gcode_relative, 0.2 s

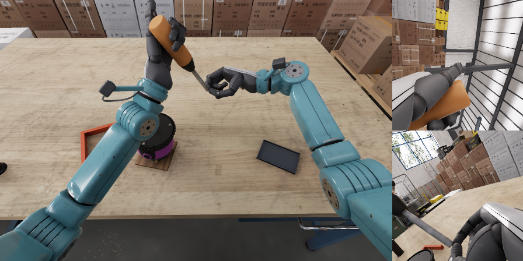R 606 -29 165, -45 84 -30, 88 47 0, 0, tips 17 40 106, 19 51 108, 7 45 62. L 563 16 370, -2 -66 75, -99 -9 -10, 0, tips 65 -96 78, 20 -28 80, 4 -26 67. Base. Head 0 50. Camera 186 0 501, 64 0 -77, 0 -100 0

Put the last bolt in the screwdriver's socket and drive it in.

T1 G91 G1 X0.2 Y0.0 Z-1.9 A2.6 B1.3 C0.0 S0.0
